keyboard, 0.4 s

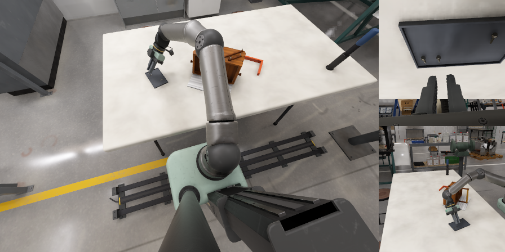R -245 575 637, -54 75 -38, 57 0 -82, 13. Base. Camera 626, 0 91 40, 100 0 0

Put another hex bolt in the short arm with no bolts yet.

> a1 f11
